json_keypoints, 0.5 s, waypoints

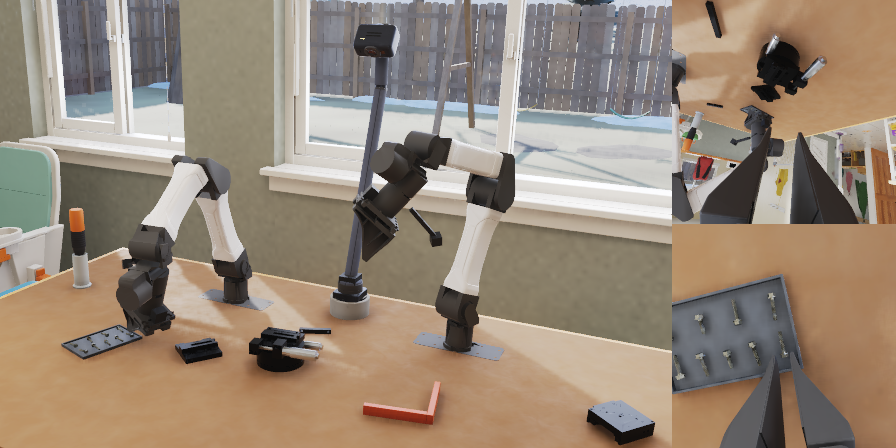R 371 -379 33, -11 -33 -94, -94 33 -1, 13. L 259 148 258, 25 -60 -76, 92 39 -1, 24. Camera 1555 667 728, -87 -40 -28, -42 91 2
{"right": {"points": [384.2, -338.6, 145.0, 386.8, -384.0, 32.7, 355.5, -373.2, 32.5]}, "left": {"points": [228.9, 220.5, 348.4, 279.1, 156.6, 257.4, 238.4, 139.2, 257.9]}}

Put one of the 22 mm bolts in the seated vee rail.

{"right": {"points": [387.0, -340.9, 133.6, 388.9, -386.7, 21.5, 357.7, -375.6, 21.3]}, "left": {"points": [228.9, 220.4, 348.5, 279.1, 156.4, 257.5, 238.3, 139.0, 258.1]}}
